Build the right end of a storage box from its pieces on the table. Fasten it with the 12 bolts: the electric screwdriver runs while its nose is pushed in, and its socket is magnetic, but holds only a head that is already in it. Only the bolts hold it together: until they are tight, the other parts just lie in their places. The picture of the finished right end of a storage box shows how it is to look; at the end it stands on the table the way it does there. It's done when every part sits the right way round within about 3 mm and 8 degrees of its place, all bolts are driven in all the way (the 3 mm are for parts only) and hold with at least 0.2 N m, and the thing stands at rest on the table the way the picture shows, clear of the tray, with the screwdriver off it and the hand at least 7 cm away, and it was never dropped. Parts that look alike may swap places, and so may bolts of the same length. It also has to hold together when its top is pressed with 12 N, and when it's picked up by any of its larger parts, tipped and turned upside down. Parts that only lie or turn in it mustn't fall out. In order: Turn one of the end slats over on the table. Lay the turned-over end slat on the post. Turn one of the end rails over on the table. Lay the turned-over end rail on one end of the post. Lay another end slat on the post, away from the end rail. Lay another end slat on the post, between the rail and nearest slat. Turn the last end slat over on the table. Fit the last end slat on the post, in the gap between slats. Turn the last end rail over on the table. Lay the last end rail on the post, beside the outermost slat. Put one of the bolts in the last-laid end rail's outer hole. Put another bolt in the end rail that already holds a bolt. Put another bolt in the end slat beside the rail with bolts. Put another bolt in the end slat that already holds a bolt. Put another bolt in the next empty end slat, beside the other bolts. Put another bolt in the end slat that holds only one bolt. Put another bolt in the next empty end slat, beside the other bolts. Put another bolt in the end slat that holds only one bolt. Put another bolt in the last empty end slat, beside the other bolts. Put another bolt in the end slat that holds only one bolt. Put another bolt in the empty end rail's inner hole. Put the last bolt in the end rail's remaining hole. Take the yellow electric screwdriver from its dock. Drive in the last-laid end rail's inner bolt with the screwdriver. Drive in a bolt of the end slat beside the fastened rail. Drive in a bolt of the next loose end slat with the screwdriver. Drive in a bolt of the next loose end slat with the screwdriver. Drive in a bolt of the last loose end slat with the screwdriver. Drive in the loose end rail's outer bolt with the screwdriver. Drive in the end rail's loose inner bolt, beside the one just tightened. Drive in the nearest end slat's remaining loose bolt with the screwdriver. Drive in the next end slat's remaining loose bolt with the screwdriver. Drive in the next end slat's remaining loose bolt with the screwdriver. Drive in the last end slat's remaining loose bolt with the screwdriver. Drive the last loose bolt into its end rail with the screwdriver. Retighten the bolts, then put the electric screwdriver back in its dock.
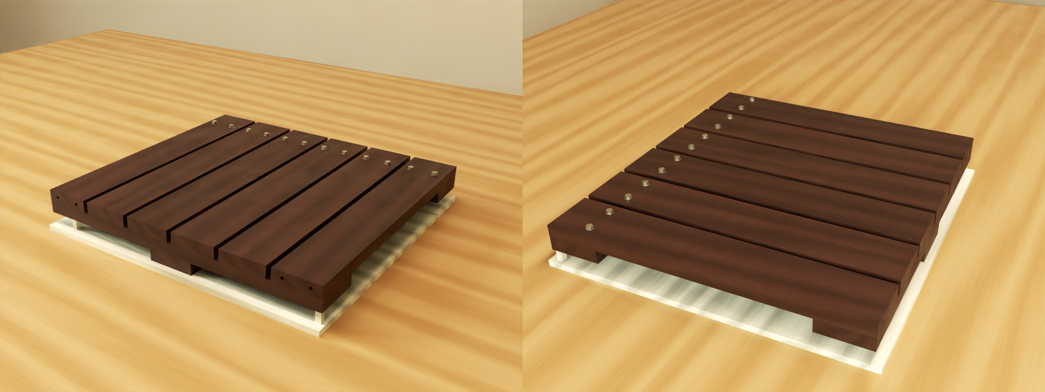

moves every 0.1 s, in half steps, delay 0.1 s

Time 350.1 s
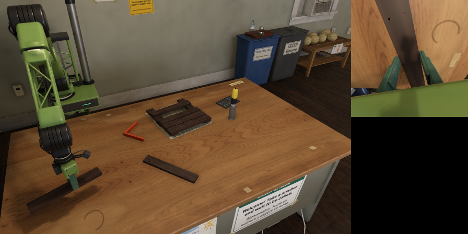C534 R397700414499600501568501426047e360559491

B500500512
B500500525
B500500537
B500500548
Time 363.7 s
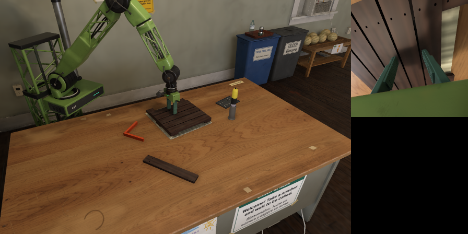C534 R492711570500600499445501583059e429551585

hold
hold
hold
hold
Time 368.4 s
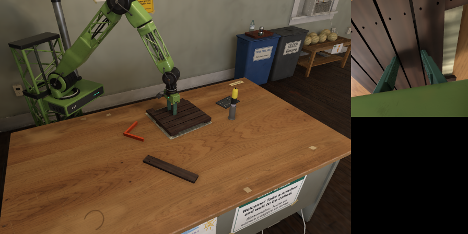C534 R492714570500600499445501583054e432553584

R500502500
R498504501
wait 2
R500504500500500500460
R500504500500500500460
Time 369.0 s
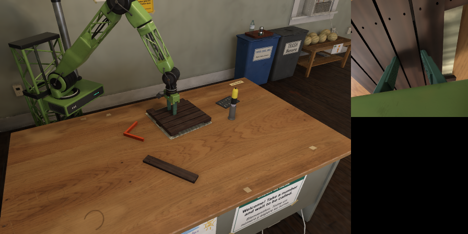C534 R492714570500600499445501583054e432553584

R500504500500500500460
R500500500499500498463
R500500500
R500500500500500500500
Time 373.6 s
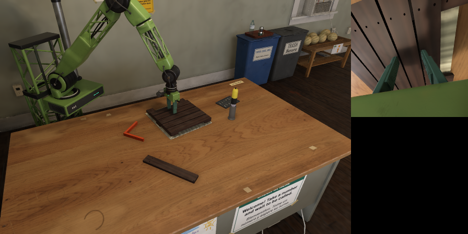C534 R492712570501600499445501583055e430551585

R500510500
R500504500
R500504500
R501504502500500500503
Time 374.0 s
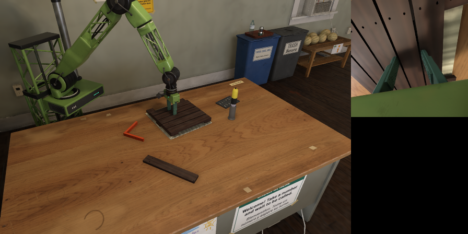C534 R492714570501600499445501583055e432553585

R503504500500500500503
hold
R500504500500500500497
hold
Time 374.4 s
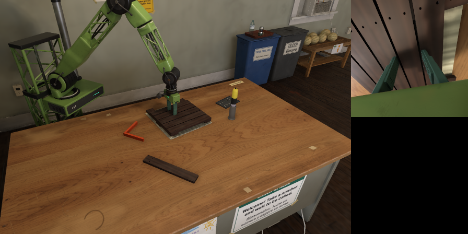C534 R492714570500600499445501583054e432553585

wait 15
R500504500
R500506500
hold
hold
R500508500500500500460
R500508500500500500460
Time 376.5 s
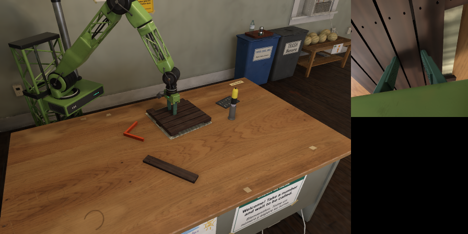C534 R492714570500600499445501583054e432553585

R500506500500500500460
R500502500500500500467
hold
R500500500
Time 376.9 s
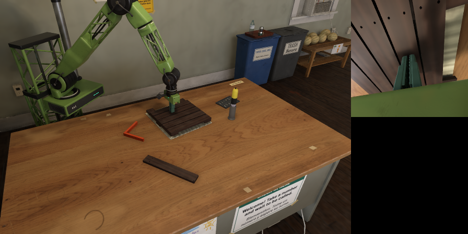C534 R492715570500600499445501583000e432554584

hold
hold
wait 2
R500500500500500500540
R500488500500500500540
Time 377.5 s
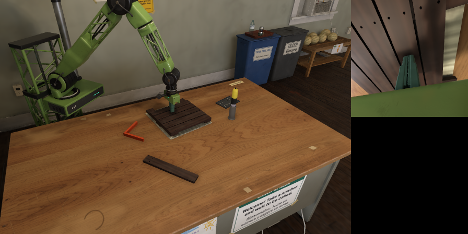C534 R492715570500600499445501583000e432554584

R500472500500500500540
R497464500500500500540
R499468498500500500528
R499480498
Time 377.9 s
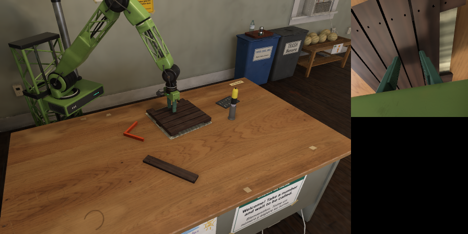C534 R492709570500600499445501583054e429551585

hold
hold
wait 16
R500508500500500500497
R502522499
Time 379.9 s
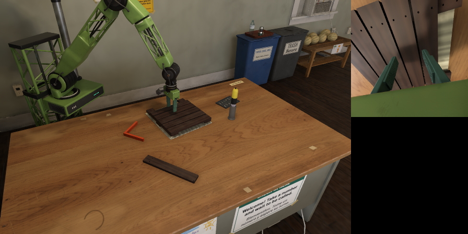C534 R492708570500600499445501583060e428549585

R502528499
R500524500
R500516500
R501510502
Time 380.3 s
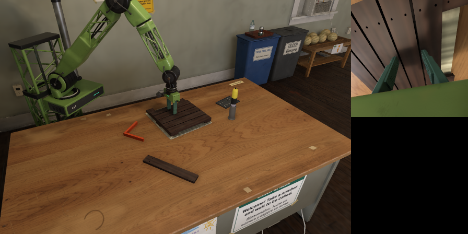C534 R492713570500600499445501583057e431552585

R501506502500500500497
R501504502
R500504500
hold
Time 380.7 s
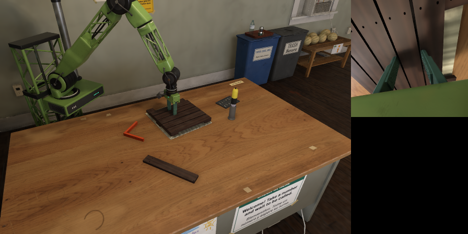C534 R492714570500600499445501583054e432553585

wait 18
R500504500
R498506501
hold
R498506501500500500460
R500506500500500500460
R500506500500500500460
R500500500500500500463
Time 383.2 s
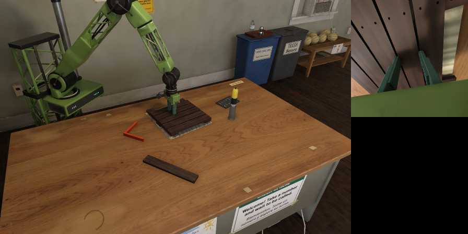C534 R492715570500600499445501583037e432554584

hold
hold
R500498500
R500490500
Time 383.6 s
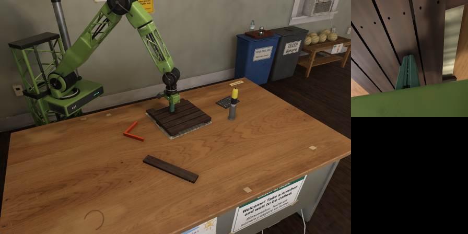C534 R492715570500600499445501583000e432554584

R500484500
R500482500
R500488500
R500494500
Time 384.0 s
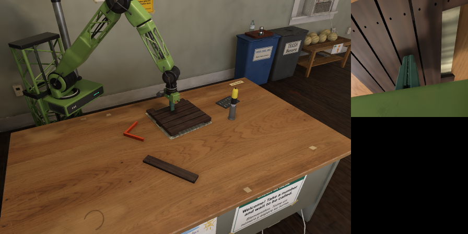C534 R492712570500600499445501583000e430552585

hold
hold
hold
R500500500498500501540
R500492500498500501540
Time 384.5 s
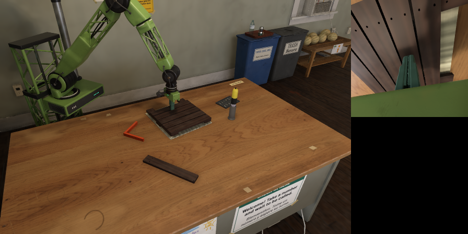C534 R492711570500600499445501583000e430552585

R500478500500500500540
R498478501502500499540
R498488501500500500532
hold
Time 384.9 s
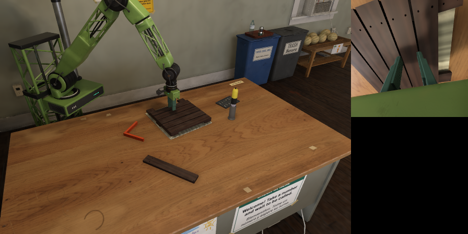C534 R492708570500600499445501583042e428550586

hold
hold
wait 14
R500508500500500500497
R500524500
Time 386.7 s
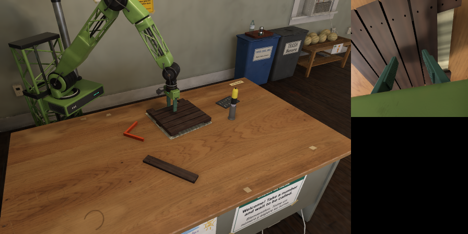C534 R492708570500600499445501583060e428549586

R500530500502502499500
R502524499
R502516499
R502512499
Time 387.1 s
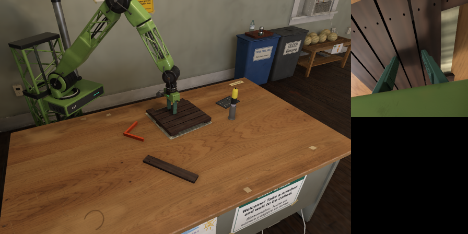C534 R492713570500600499446501584057e431552585

R500506500500500500497
R500504500
R500506500
hold
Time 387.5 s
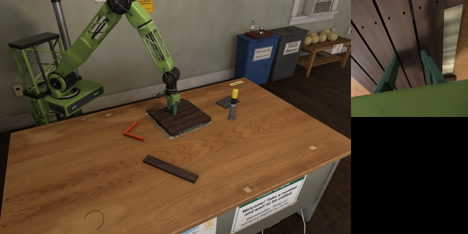C534 R492714570500600499446501584053e432553584

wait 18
R500506500
R498508501
hold
R498508501500500500460
R498508501500500500460
R500508500500500500460
R500506503500500500460
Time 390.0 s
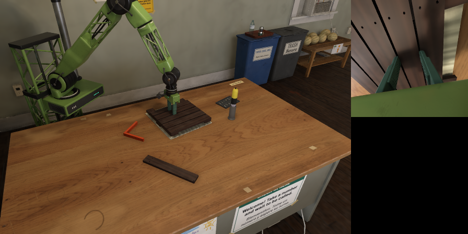C534 R492715570500600499446501584041e432554584

hold
hold
hold
R500494500
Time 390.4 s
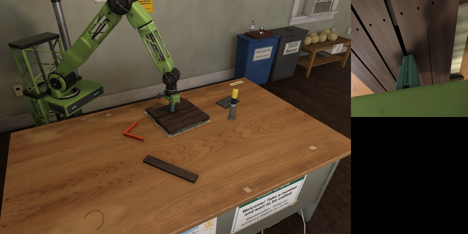C534 R492715570500600499446501584000e432554585

R499486498
R499482498
R502484499
R503490500
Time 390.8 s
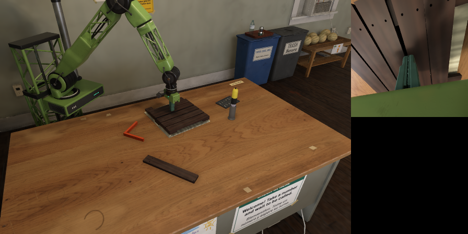C534 R492713570500600499445501584000e431552585

R501498502498498501500
R500500500
R500500500500500500500
hold
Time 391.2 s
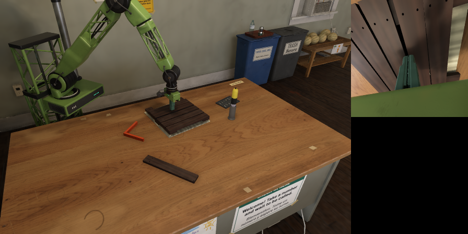C534 R492712570500600499445501583000e430552585

hold
R500500500500500500540
R500492500500500500540
R500480500500500500540
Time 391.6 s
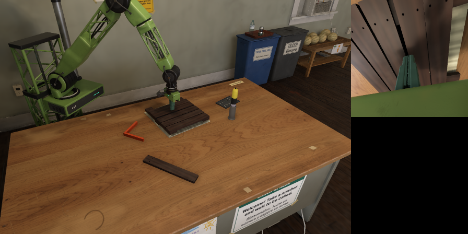C534 R492712570500600499445501583000e430552585

R500480500500500500540
R500490500500500500532
hold
hold
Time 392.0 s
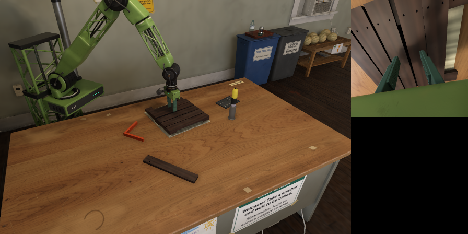C534 R492708570500600499445501583057e428550586

hold
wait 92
R495500496504500499500
R484502492510498497500
R474502484515498494500
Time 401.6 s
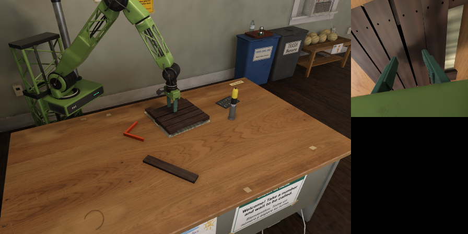C534 R492708570500600500445500583060e428550585

R467500477520498491500
R462498471522498487500
R460500467519498482500
R462500468513500481500
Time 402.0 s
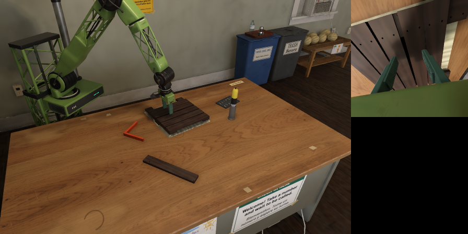C534 R485708565507599514443492582060e423548576

R464498467512502482500
R466500465507502483500
R466502463502502482500
R469502466500504483500
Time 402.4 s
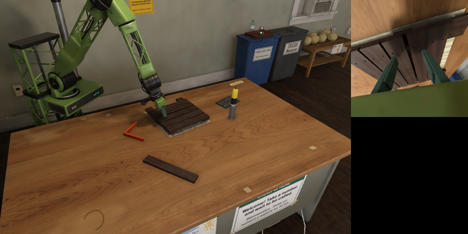C534 R477708558521595522443494582060e416545565

R473502472498504487500
R482502481497504492500
R493502493498502497500
hold
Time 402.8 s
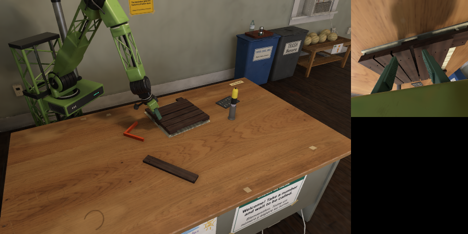C534 R471709552531593520445500584060e412544560

hold
hold
hold
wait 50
R500500503500500500488
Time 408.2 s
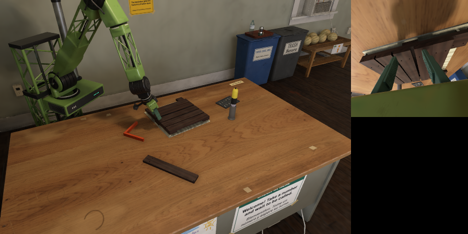C534 R471709552531593520445501584060e411544560

R501500512
R502500520500500500478
R505502524
R503502522500500500487
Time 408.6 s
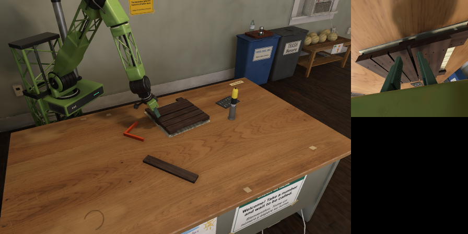C534 R471709555531593520445501584035e412543562

R503502522
R503502522500500500488
R505504524
R503504522500500500490
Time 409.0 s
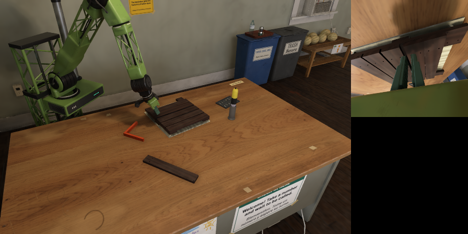C534 R472710560531593520445501584011e413543565

R504506519
R504510517
R503514510
R501514504
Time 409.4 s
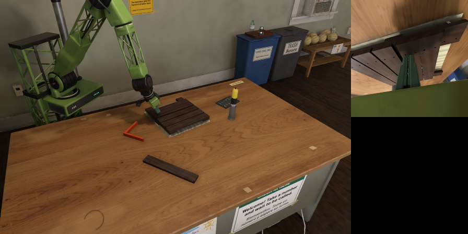C534 R473711564531593519445501584000e416544567

R500508503
hold
R500500500
hold
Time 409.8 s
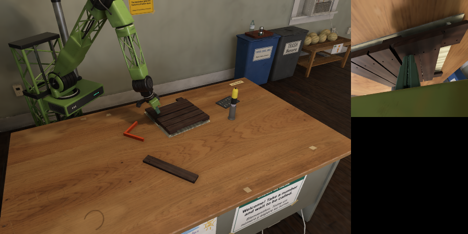C534 R473713564531593520445501584000e417545567

hold
R500500500
R500504500
R500508500
R500510500
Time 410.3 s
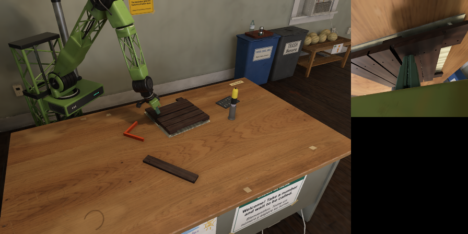C534 R473714564531593520445501584000e417546567

R500508500
R500506500
R502506499
R502506499
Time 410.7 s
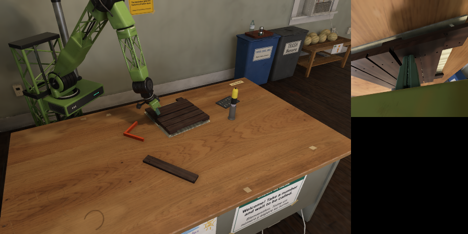C534 R473715564531593520445501584000e419547566

R500500500
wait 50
R502502499
R502504499
hold
hold
hold
hold
R503504498
hold
R503504498
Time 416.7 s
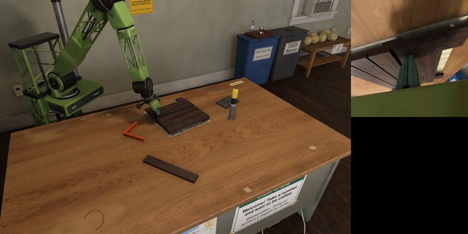C534 R473715564531593520445501584000e419547566

R503504498
R505504497
R504504495
hold
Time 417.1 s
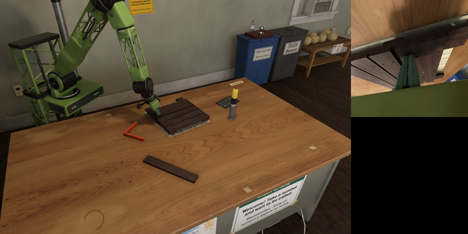C534 R473715564531593520445501584000e419547566

hold
hold
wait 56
R502498499
R503480498503502500500
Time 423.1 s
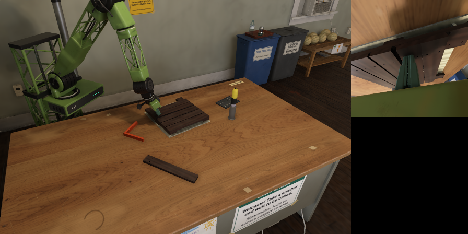C534 R473715563531593520445501584000e419547566

R504466502507508503500
R504472512514520510500
R507488520520530515500
R508498521523536518500
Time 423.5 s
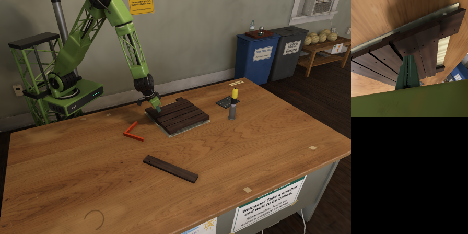C534 R474710565529593524455492589000e416544567

R505498524522536521500
R505500521521536522500
R505500518519536523500
R504500519517536524500
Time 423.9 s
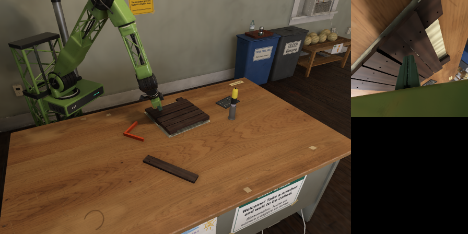C534 R476710570522592531484472595000e418546568

R505500518514536527500
R504500517511536529500
R504500517509536530500
R504500519508536531500
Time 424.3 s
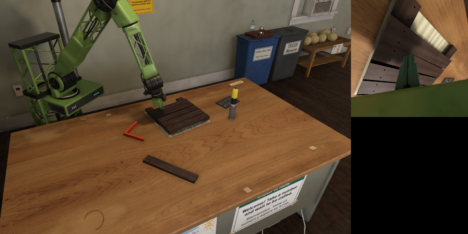C534 R477709573512593535516463591000e420547569

R505502518503536532500
R504502517500538534500
R503500515497538534500
R503500515494538533500
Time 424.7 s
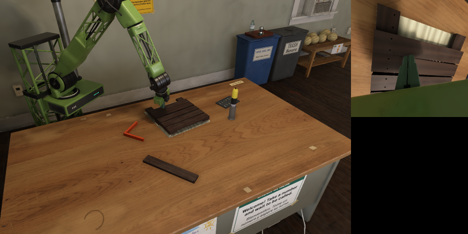C534 R477710577499593536550470581000e424550573

R503500515491538533500
R503500515488538531500
R503500515486536529500
R503510510489528522500
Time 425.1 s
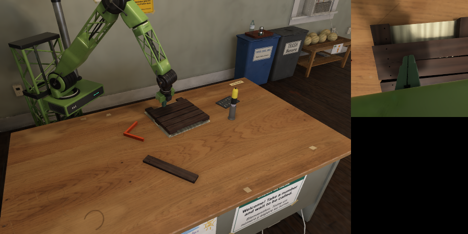C534 R478709581486594531576491564000e428551578

R502524506492516513500
R500520503496508505500
hold
hold
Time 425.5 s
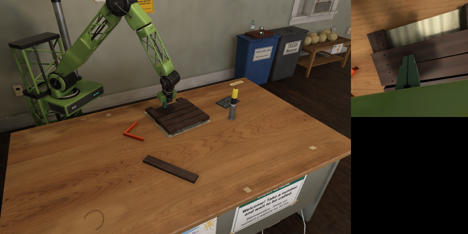C534 R478713582481594528583501555000e432555580

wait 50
R504502502501500502500
R512502506505500504500
R517502510506500505500
R518502512506500505500
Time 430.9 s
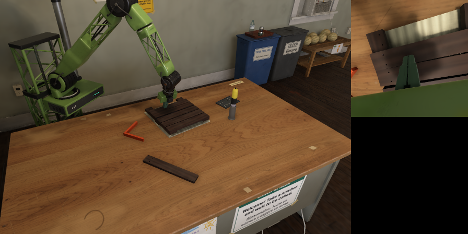C534 R479713583480593530583501556000e433556580

R516500513506500505500
R514500510507500503500
R512500506506500501500
hold
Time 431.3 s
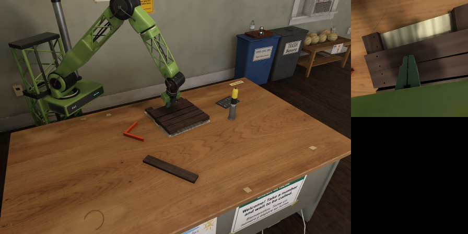C534 R483713585477591534583501556000e436559580

hold
hold
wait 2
R501502502
R501506502
